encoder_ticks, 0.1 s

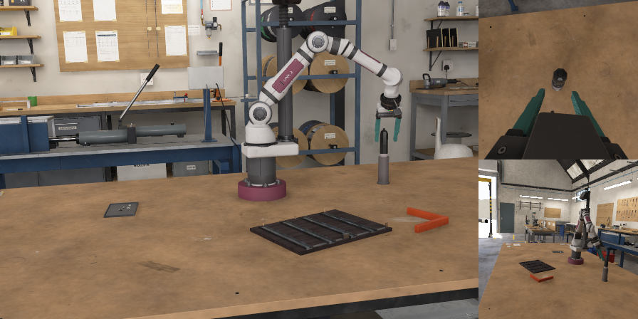R joints -77 35 87 10 71 -122, -1 466 178, -41 12 -90, 26 96 1, 54. Camera 1698 -378 447, -97 17 -18, 18 98 -3
1169,2442,3040,2158,2856,655,54

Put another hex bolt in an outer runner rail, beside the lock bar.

1169,2438,3037,2154,2862,657,54
